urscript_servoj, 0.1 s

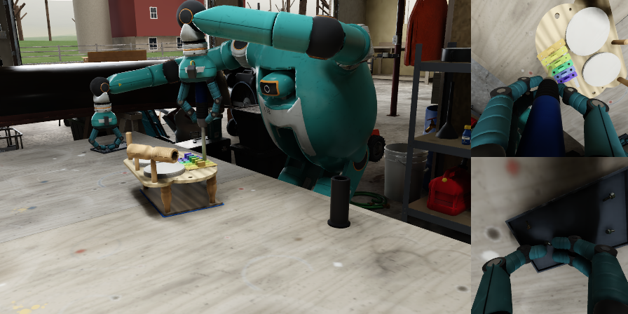R joints 61 71 -37 66 -102 85 15, 540 -501 2, 0 -1 -100, -99 16 0, 6, tips 0 -12 129, 12 11 130, -12 11 130. L joints 105 54 -63 88 -85 102 12, 537 146 206, -5 1 -100, 69 -72 -4, 17, tips 0 18 145, 12 -18 146, -12 -15 147. Torso joints 416. Base. Camera 1105 1008 383, -59 -76 -26, -79 62 -3
servoj([1.0587, 1.2330, -0.6499, 1.1606, -1.7885, 1.4752, 0.2604]) # right
rq_move(242) # right
set_thumb([0.000, -0.012, 0.129]) # right
set_index([0.012, 0.011, 0.130]) # right
set_middle([-0.012, 0.011, 0.130]) # right
servoj([1.8408, 0.9422, -1.0924, 1.5285, -1.4775, 1.7867, 0.2048]) # left
rq_move(221) # left
set_thumb([0.000, 0.018, 0.145]) # left
set_index([0.012, -0.018, 0.146]) # left
set_middle([-0.012, -0.015, 0.147]) # left
set_torso([0.416])
set_base([0.000, 0.000, 0.0000])

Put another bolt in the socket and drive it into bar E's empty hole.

servoj([1.0579, 1.2318, -0.6503, 1.1589, -1.7884, 1.4732, 0.2603]) # right
rq_move(240) # right
set_thumb([0.000, -0.013, 0.130]) # right
set_index([0.012, 0.012, 0.131]) # right
servoj([1.8425, 0.9419, -1.0919, 1.5277, -1.4771, 1.7881, 0.2050]) # left
rq_move(251) # left
set_thumb([0.000, -0.008, 0.131]) # left
set_index([0.012, 0.008, 0.133]) # left
set_middle([-0.012, 0.000, 0.141]) # left
